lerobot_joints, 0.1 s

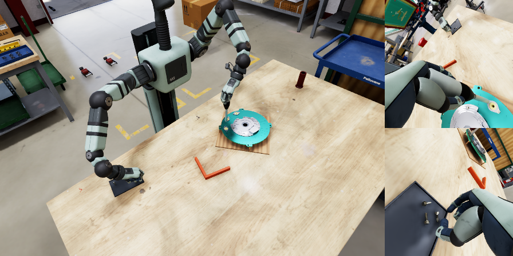R joints 126 57 -21 65 -41 -62 -95, 410 -510 25, 0 0 -100, 30 95 0, 7, tips 14 25 91, 15 54 92, 6 36 62, -8 34 55. L joints 151 10 11 107 -29 -33 -59, 454 57 201, -1 -3 -100, -15 99 -3, 28, tips 13 -18 105, 20 -59 105, 6 -58 106, -9 -36 47. Torso joints 626. Base. Camera 1077 -656 983, -55 42 -72, 66 75 -7
{"right_j1.pos": 126.3, "right_j2.pos": 56.5, "right_j3.pos": -20.6, "right_j4.pos": 65.1, "right_j5.pos": -41.3, "right_j6.pos": -62.4, "right_j7.pos": -94.7, "right_grip.pos": 9, "right_thumb_x.pos": 14.3, "right_thumb_y.pos": 25.2, "right_thumb_z.pos": 90.5, "right_index_x.pos": 14.6, "right_index_y.pos": 54.2, "right_index_z.pos": 91.6, "right_middle_x.pos": 5.6, "right_middle_y.pos": 36.4, "right_middle_z.pos": 62.2, "right_ring_x.pos": -8.4, "right_ring_y.pos": 33.6, "right_ring_z.pos": 54.9, "left_j1.pos": 151.1, "left_j2.pos": 10.3, "left_j3.pos": 11.2, "left_j4.pos": 107.3, "left_j5.pos": -29.0, "left_j6.pos": -33.4, "left_j7.pos": -58.6, "left_grip.pos": 35, "left_thumb_x.pos": 13.1, "left_thumb_y.pos": -17.9, "left_thumb_z.pos": 104.6, "left_index_x.pos": 19.5, "left_index_y.pos": -58.9, "left_index_z.pos": 105.3, "left_middle_x.pos": 5.7, "left_middle_y.pos": -58.4, "left_middle_z.pos": 105.9, "left_ring_x.pos": -8.5, "left_ring_y.pos": -36.1, "left_ring_z.pos": 46.8, "t1.pos": 626.4, "forward.pos": 0.0, "left.pos": 0.0, "turn_left.pos": 0.0}

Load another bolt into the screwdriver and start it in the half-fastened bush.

{"right_j1.pos": 126.2, "right_j2.pos": 56.5, "right_j3.pos": -20.4, "right_j4.pos": 65.0, "right_j5.pos": -41.2, "right_j6.pos": -62.5, "right_j7.pos": -94.7, "right_grip.pos": 9, "right_thumb_x.pos": 14.2, "right_thumb_y.pos": 25.3, "right_thumb_z.pos": 90.5, "right_index_x.pos": 14.6, "right_index_y.pos": 54.8, "right_index_z.pos": 91.7, "right_middle_x.pos": 5.6, "right_middle_y.pos": 36.6, "right_middle_z.pos": 61.7, "right_ring_x.pos": -8.4, "right_ring_y.pos": 33.7, "right_ring_z.pos": 54.6, "left_j1.pos": 150.5, "left_j2.pos": 10.3, "left_j3.pos": 11.0, "left_j4.pos": 107.3, "left_j5.pos": -28.9, "left_j6.pos": -33.2, "left_j7.pos": -58.9, "left_grip.pos": 16, "left_thumb_x.pos": 14.1, "left_thumb_y.pos": -28.9, "left_thumb_z.pos": 102.5, "left_index_x.pos": 18.5, "left_index_y.pos": -52.9, "left_index_z.pos": 104.3, "left_middle_x.pos": 5.8, "left_middle_y.pos": -53.4, "left_middle_z.pos": 104.1, "left_ring_x.pos": -8.5, "left_ring_y.pos": -36.1, "left_ring_z.pos": 46.8, "t1.pos": 626.2, "forward.pos": 0.0, "left.pos": -0.2, "turn_left.pos": 0.0}
